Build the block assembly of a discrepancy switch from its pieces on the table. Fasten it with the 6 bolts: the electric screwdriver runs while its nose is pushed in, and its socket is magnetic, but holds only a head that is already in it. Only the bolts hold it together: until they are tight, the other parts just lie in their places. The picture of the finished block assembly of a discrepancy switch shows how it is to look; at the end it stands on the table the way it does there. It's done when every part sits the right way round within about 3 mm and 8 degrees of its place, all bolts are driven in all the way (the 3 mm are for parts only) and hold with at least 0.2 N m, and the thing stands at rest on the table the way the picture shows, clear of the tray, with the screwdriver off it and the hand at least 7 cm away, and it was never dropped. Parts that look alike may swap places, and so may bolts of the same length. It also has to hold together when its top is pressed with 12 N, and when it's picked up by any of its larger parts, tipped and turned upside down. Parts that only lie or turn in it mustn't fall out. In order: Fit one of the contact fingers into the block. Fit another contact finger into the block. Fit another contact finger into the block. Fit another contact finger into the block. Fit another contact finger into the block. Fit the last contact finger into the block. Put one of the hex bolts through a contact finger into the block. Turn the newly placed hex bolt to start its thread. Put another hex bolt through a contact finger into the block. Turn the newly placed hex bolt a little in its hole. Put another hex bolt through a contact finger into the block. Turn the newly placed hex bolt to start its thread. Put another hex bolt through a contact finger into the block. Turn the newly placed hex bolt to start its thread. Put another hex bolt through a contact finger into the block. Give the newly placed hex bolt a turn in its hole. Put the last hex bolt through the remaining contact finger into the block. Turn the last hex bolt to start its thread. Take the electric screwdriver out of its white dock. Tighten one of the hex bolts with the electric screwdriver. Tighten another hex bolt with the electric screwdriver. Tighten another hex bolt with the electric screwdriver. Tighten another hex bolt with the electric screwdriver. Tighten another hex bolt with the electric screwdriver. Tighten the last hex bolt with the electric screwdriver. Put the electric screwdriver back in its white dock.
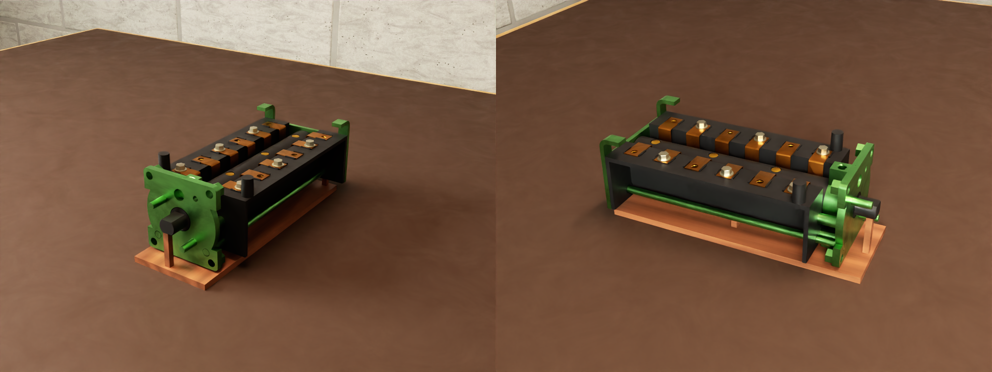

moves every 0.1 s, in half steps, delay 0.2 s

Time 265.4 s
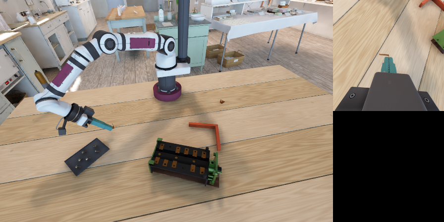C542 R434627364554579530553496415000

R497524500
R497516500
hold
hold
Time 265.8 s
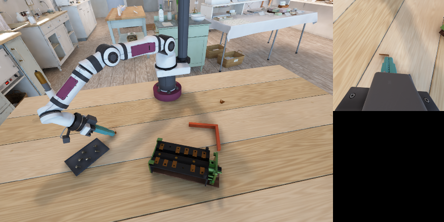C542 R435633364553578532552500415000

R500500500
hold
R500500500500500500513
hold
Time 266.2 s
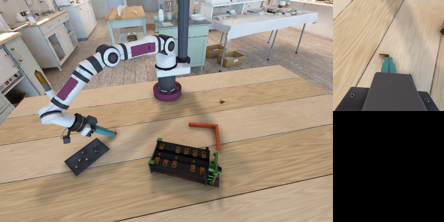C542 R435633364553579532552500415000

hold
hold
hold
hold
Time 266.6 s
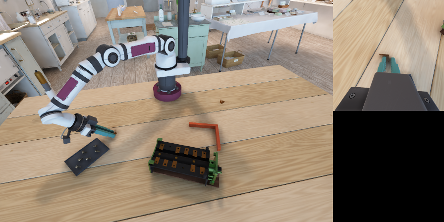C542 R435633364553579532552500415013

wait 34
R500498500
R500494500
R498488501
R498482501
R500478500499496498524
R502474499496488501500
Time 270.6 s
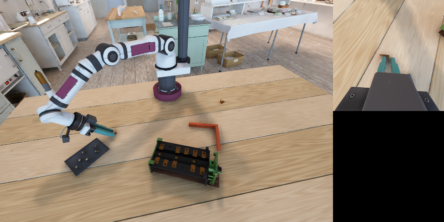C542 R434631364553579532552500415013

R503474498491472504500
R504476495483450507500
R504480492480434510500
R506480491483424510500
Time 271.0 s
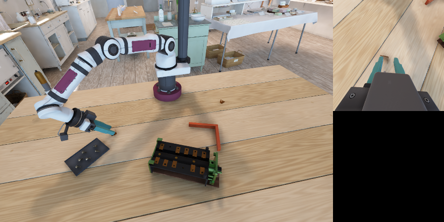C542 R435625363543583536570495429037

R506478491487420509500
R507480490491420509500
R507482490496420508500
R507482490501422509500
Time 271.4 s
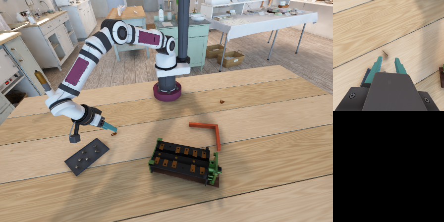C542 R436621360512589543598496481037

R506486491506424508500
R505492494511428505500
R503502498510446503500
R500516503506470501500
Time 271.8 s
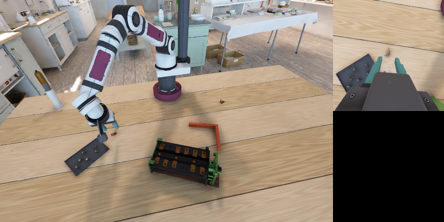C542 R438618358481588544592501539037

R498520504503488500500
hold
hold
hold
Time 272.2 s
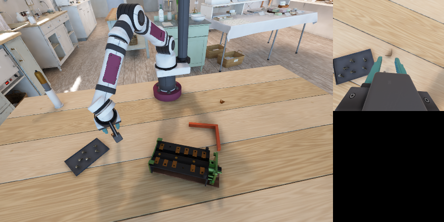C542 R438621358474586543585500552037

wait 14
R498504501
R498516504500498500500
R496530508500496500500
R496538508
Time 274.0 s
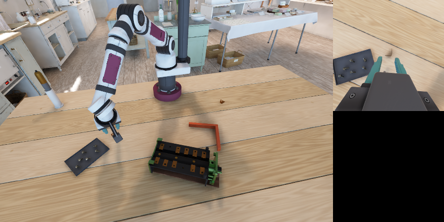C542 R437622358474586543585500552037

R497540507500498500500
R496532505
R496524505
R497516507
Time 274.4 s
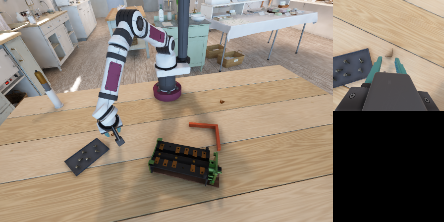C542 R437630360473586543584500554037

R496510505
hold
R500502500
R500502500
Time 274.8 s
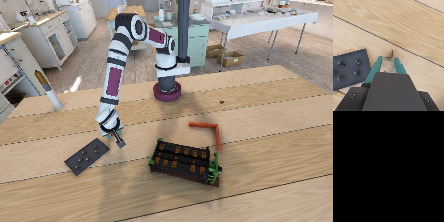C542 R436633361473586543584500554037

hold
R500500500500500500494
R500500500
hold
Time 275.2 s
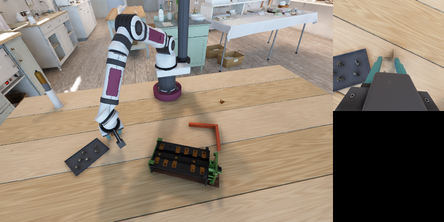C542 R436634361473586543584500554037

R500500500500500500494
hold
R500500500500500500494
hold
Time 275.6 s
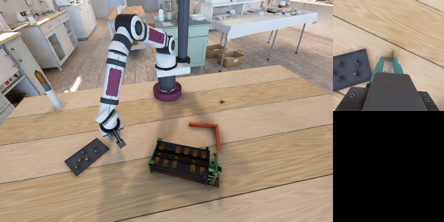C542 R436634361473586543584500554025

hold
hold
R500500500500500500494
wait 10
R500496500
R500486500
R500474500
R502462499498498497500
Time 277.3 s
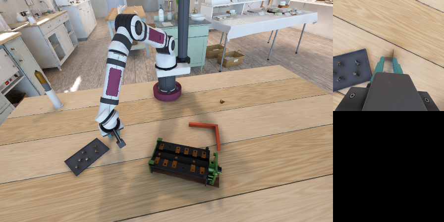C542 R436633361473586543584500554024

R510450490493494493500
R529444472482486486500
R547442456475480479500
R557448446471480474500
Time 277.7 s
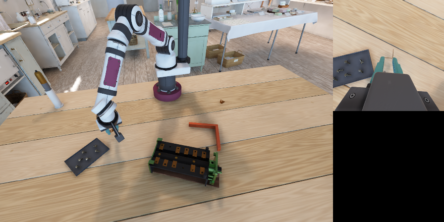C542 R438623359474589537582500557024

R564456442469480471500
R568462441467482467500
R574466442465482466500
R574470442466484463500
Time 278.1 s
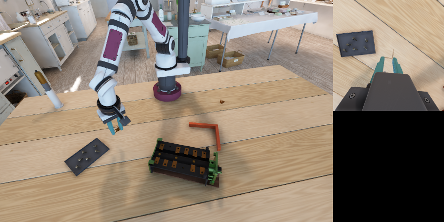C542 R451612347488599512572500570024

R573474444469484461500
R574476449471484459500
R575478451472484458500
R576482452474482457500
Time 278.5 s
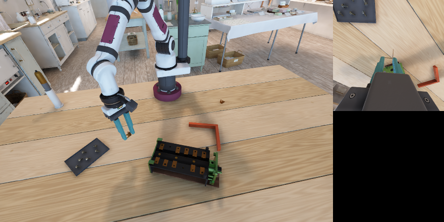C542 R467605335515598489562500578024

R580484454476482456500
R585486453476480456500
R587490457478478456500
R590494460481478457500
